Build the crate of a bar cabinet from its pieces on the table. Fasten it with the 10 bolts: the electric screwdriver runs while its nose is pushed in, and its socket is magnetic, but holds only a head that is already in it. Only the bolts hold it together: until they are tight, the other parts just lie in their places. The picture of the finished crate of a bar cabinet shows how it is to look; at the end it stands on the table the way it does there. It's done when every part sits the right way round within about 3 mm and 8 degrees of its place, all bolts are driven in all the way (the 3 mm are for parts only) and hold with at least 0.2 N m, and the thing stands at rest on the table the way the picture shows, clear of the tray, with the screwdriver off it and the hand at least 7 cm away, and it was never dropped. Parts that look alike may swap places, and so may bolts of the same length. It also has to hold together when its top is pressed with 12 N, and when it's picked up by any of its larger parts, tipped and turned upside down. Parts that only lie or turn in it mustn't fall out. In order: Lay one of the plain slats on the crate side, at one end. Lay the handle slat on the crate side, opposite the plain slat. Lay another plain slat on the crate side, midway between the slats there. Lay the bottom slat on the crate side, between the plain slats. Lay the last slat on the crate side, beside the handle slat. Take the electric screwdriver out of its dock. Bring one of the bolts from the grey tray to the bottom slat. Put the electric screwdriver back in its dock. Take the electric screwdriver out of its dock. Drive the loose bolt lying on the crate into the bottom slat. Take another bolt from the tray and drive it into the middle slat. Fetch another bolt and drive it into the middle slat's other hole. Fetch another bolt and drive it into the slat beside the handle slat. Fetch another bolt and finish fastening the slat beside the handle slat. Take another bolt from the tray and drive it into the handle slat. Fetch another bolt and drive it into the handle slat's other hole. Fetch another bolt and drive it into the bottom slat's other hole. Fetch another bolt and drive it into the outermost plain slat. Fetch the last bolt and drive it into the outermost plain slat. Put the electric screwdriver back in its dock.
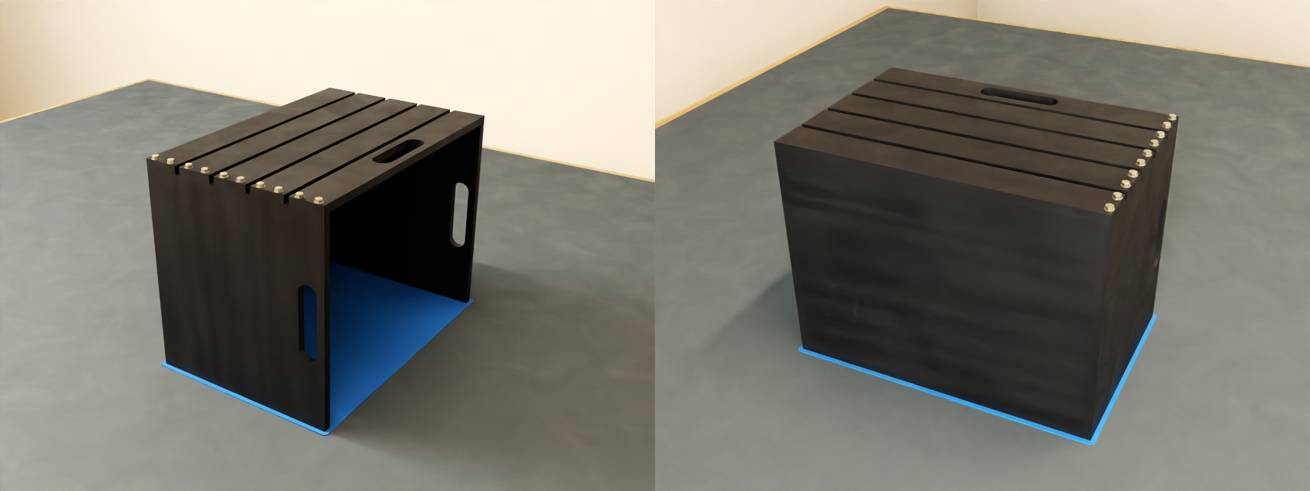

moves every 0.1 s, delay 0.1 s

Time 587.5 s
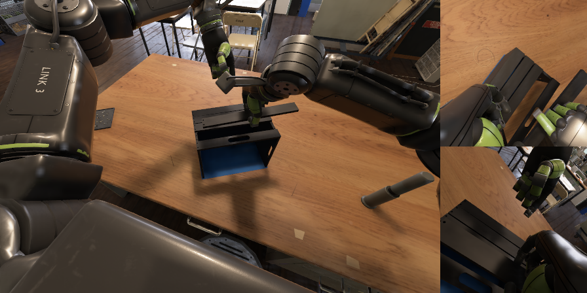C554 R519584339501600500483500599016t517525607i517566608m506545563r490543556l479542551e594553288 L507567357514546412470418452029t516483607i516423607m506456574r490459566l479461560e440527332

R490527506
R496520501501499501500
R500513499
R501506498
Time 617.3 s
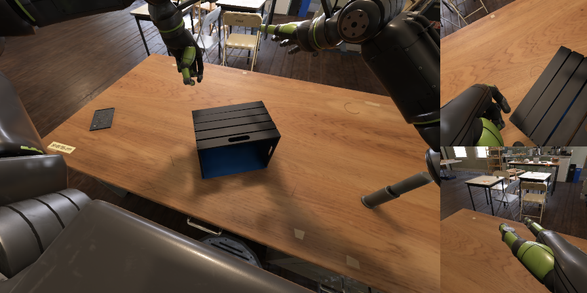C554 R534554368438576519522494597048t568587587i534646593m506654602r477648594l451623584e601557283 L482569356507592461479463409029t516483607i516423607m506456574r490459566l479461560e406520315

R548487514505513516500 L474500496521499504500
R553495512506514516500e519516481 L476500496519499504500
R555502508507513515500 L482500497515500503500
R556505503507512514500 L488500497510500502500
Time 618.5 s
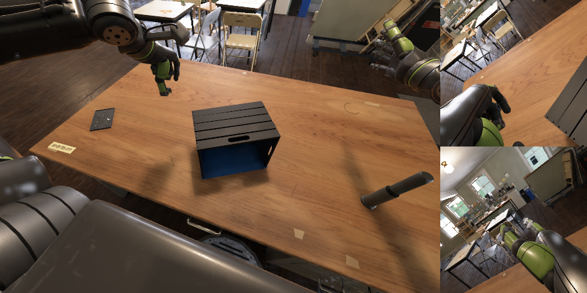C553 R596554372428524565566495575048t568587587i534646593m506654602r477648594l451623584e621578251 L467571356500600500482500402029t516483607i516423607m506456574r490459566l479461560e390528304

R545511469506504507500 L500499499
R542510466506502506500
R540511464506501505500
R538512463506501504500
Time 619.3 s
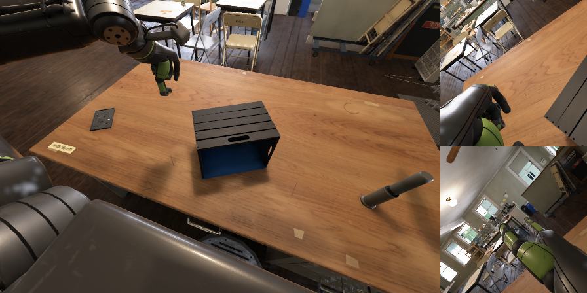C553 R634565342431499572572494569048t568587587i534646593m506654602r477648594l451623584e622591223 L467571357500600500482500402029t516483607i516423607m506456574r490459566l479461560e390528304

R520530462503497502500
R518533460502496502500
R518534459502495503500
R517533459502495503500
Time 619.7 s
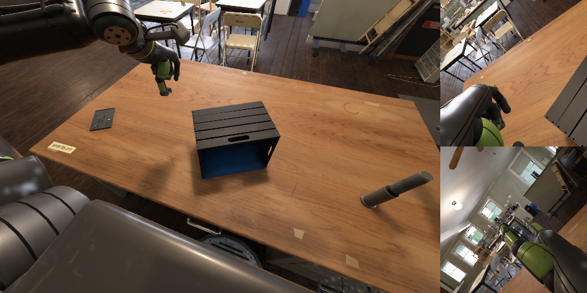C553 R644577325429494570570494571048t568587587i534646593m506654602r477648594l451623584e616600216 L467571357500600500482500402029t516483607i516423607m506456574r490459566l479461560e390528304

R514535458501495502500e494507487
R512535458500494502500
R510535458500493502500
R508535460499493502500
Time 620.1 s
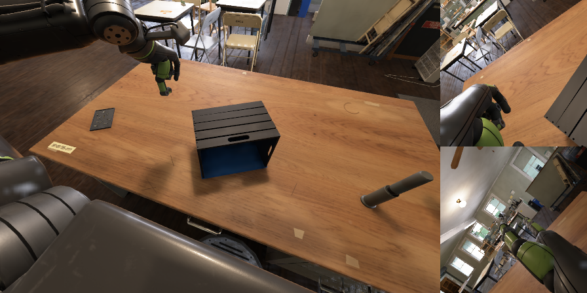C553 R650590309425490566566495575048t568587587i534646593m506654602r477648594l451623584e613603210 L467571357500600500482500402029t516483607i516423607m506456574r490459566l479461560e391528304

R504531466499494502500
R499525474499495502500
R488515486499496501500
R479506496500497501500
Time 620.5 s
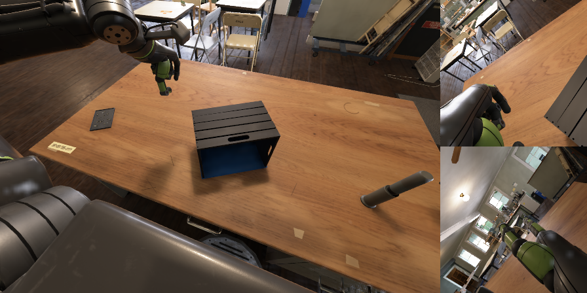C553 R654605292420488559560497580048t568587587i534646593m506654602r477648594l451623584e612604208 L467570357500600500482500402029t516483607i516423607m506456574r490459566l479461560e390528304

R479500501
R484498503
R491498502
hold
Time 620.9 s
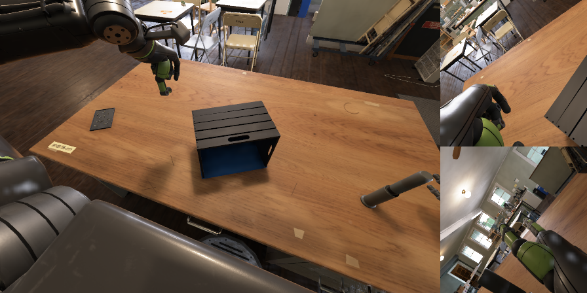C553 R646606292419488557558498581048t568587587i534646593m506654602r477648594l451623584e608607204 L467570357500600500482500402029t516483607i516423607m506456574r490459566l479461560e391528304

hold
hold
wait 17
R498498500501500499500
R492498502503500498500
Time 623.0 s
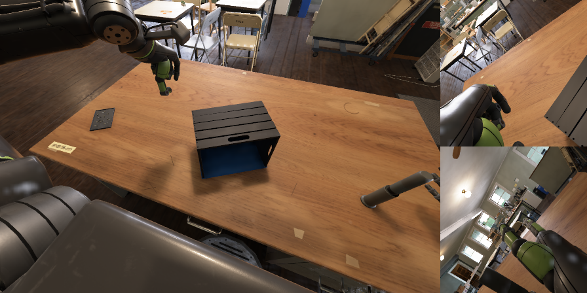C553 R646606292419488557558498581048t568587587i534646593m506654602r477648594l451623584e608607204 L467570357500600500482500402029t516483607i516423607m506456574r490459566l479461560e391528304

R485498504505500497500e492508498
R478498506508500496500
R473498508511501494500
R472498508511501494500
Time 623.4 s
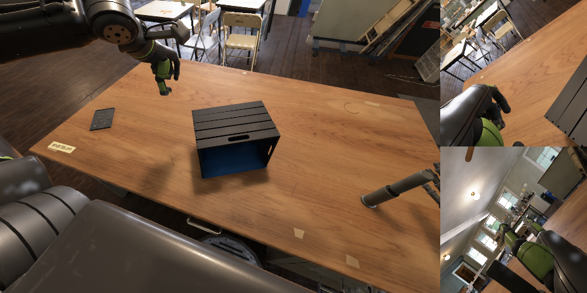C553 R639605294418487556558487581048t568587587i534646593m506654602r477648594l451623584e604610204 L467570357500600500482500402029t516483607i516423607m506456574r490459566l479461560e391528304

R474498507510500495500
R477497506506500497500
R479497506503500499500e489506496
R481498505
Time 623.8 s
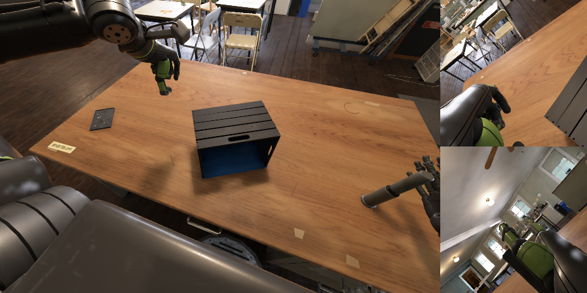C553 R628605297418485555557474578048t568587587i534646593m506654602r477648594l451623584e597617205 L467570357500600500482500402029t516483607i516423607m506456574r490459566l479461560e391528304

R484499503
R489499502
R493499501
hold
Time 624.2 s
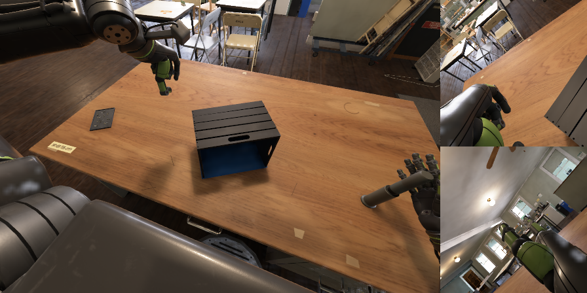C553 R622604299418485555557473578048t568587587i534646593m506654602r477648594l451623584e593618204 L467570357500600500482500402029t516483607i516423607m506456574r490459566l479461560e391528304

hold
R500499500
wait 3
Rt500501499i499496504m500502497
Rt500503498i496480516m500491508r501496505l500501499
Rt498505496i492456518m499465518r504476518l504491509
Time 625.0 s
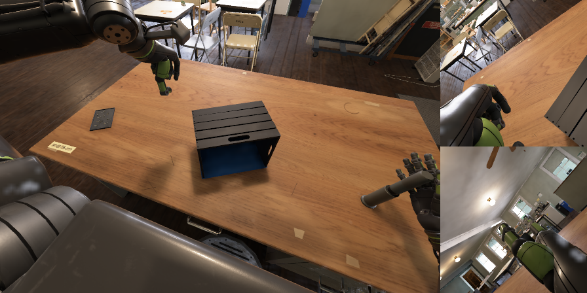C553 R622604299418485555557473578047t568587587i534645594m506654602r477648594l451623584e593619203 L467570357500600500482500402029t516483607i516423607m506456574r490459566l479461560e391528304

Rt496506495i491448509m499442511r507453518l511470516
Rt496506495i494460497m499444497r508445505l515454509
Rr505461496l512460497
Ri499492497r502481496l506477492
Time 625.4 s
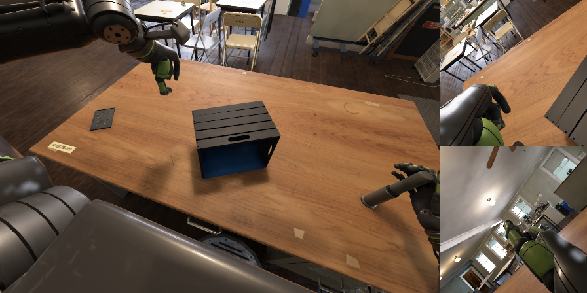C553 R622604299418485555557473578000t565594581i524589610m505596617r484600613l462592599e593619203 L467570357500600500482500402029t516483607i516423607m506456574r490459566l479461560e391528304

Ri499496498m500497498r501491497l502492496
Ri500497498l501496498
Rl501497498
Ri500494495m500493495r500493495l501494495
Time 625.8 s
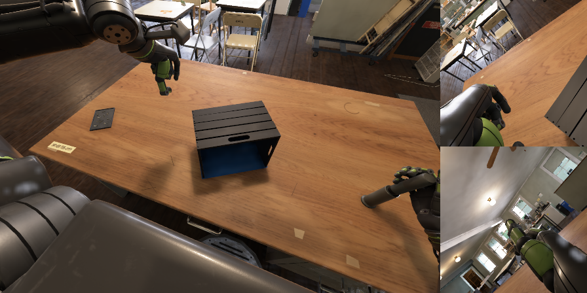C553 R622604299418485555557473578000t564596580i523581606m505585611r487579606l468570592e593619203 L467570357500600500482500402029t516483607i516423607m506456574r490459566l479461560e391528304

Ri500494495
Rt499500500i500495496m500494496r500494496
Rt498501500i500496498m500496498r500496498
Rt497501500i500496498m500496498r500496498l500496498
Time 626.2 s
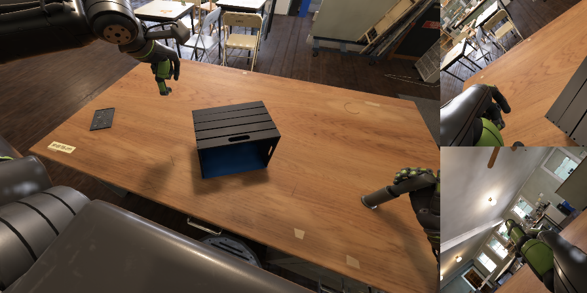C553 R621604299417484554556473578000t564596580i523575600m505578606r487572601l469567589e593619204 L467571357500600500482500402029t516483607i516423607m506456574r490459566l479461560e391528304

R501500498498501500500t496502499m500496498r500496498
R502499499496501500500i500497498m500497498
R502499499495501501500t497502499
R502499499496501501500t496501499
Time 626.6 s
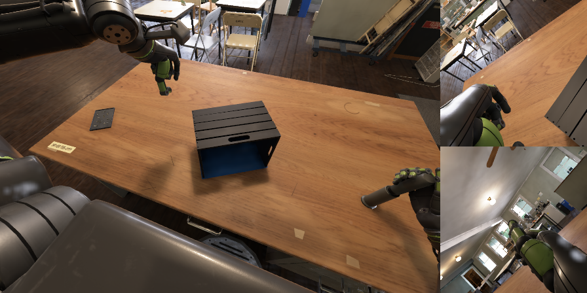C553 R621604300417485554556474579000t560598579i523571598m505573604r487568599l469566589e593618203 L467570357500600500482500402029t516483607i516423607m506456574r490459566l479461560e391528304

R502499499496501501500m500499499
R502498500496501501500t497501499r500499499
Rt498501500i499499499
Rm500499499
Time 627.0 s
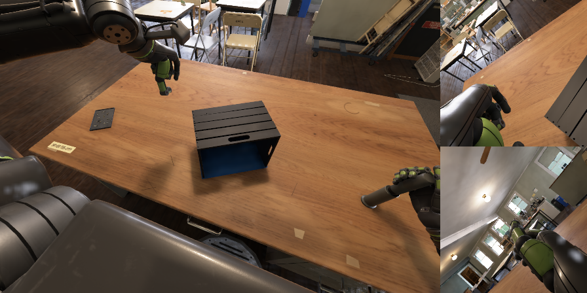C553 R622604300418486555557479580000t556599578i523570597m505572602r487567599l469566589e595617202 L467570357500600500482500402029t516483607i516423607m506456574r490459566l479461560e391528304

hold
Rt501499500
Rt504498501i500499499m500499499
Rt507497501
hold
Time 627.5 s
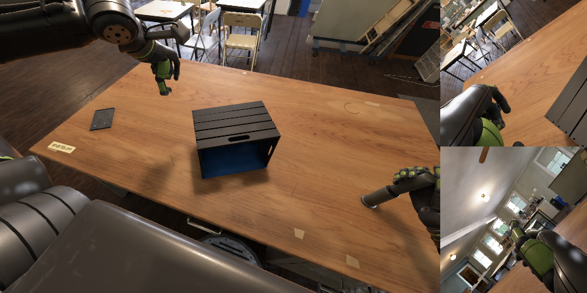C553 R622604301418486555557480580000t558598579i522569596m505571601r487566598l468565588e595617202 L467570357500600500482500402029t516483607i516423607m506456574r490459566l479461560e391528304

Rt500501500m500499499
Rt495502499
hold
Ri500497498m500497498r501497498l501497498
Ri500496497m500496497r501496497
